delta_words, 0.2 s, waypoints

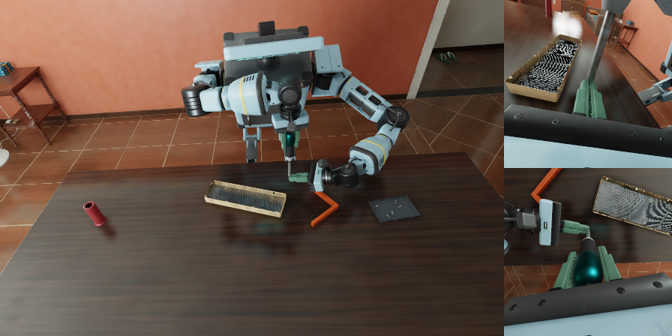R 81 648 778, 1 100 -1, -98 0 -18, 34. L 92 815 776, -93 26 26, 27 0 96, 1. Base. Camera 887, -6 69 72, 100 8 0

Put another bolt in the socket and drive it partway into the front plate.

R up 1 cw 18 close 14 L right 0 tipaway 0 close 1
